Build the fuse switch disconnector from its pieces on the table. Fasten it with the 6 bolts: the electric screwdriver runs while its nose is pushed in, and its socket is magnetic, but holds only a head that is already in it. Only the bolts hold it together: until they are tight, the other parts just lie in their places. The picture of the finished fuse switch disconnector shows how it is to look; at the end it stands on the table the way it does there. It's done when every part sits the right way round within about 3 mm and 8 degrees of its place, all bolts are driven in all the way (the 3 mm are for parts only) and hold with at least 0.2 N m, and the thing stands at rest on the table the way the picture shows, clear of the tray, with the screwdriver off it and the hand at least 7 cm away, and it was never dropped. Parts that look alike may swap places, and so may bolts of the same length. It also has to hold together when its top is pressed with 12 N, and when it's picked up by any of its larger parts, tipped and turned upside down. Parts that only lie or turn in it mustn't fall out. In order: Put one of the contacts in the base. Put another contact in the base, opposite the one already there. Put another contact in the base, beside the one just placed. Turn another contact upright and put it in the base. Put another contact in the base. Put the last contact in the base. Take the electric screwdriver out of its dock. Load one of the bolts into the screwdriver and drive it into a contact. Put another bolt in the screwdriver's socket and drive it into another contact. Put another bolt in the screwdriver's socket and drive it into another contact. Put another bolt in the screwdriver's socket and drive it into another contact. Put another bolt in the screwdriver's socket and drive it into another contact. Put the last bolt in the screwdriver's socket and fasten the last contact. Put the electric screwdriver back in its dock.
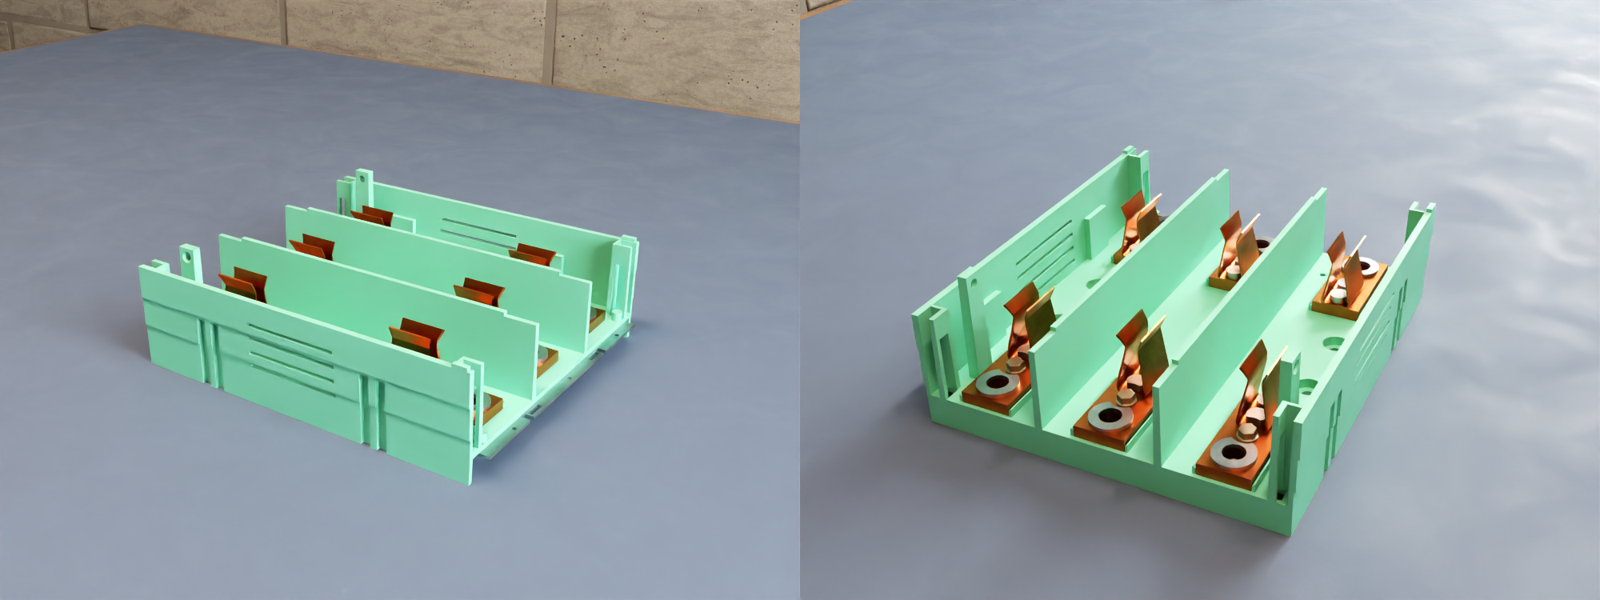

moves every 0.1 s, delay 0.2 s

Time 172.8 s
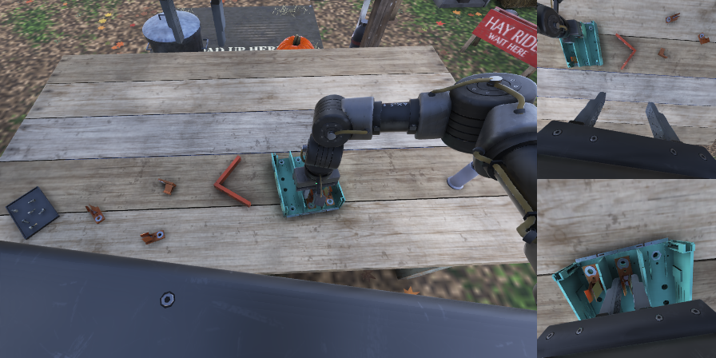C560 R533661331500600500402500483019e587567321 L469567364500600503401500512063e422491321 E507560

R522466502500496500539e519460500 L476545485508503497500
R537470503499491500500e531460494 L475545483508504498500
R549474504499485500500 L474548481508504498500e461529498
R555477505499480500500 L473548482508504498500
R557478507500477500500 L472549484508503498500
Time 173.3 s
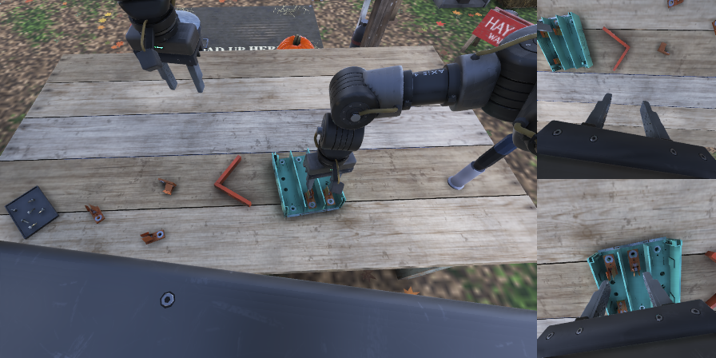C560 R541644331500600501403500478060e595549322 L458589356504599514402502517050e402501321 E507560

R557480506500476500500 L473551484508503498500
R557478507500476500500 L474549484509503498500e464548493
R554477507499476499500 L476547483509504498500
R553477506499475499500e533479474 L476547483509504498500
R554478505500475499500 L475548483508504498500
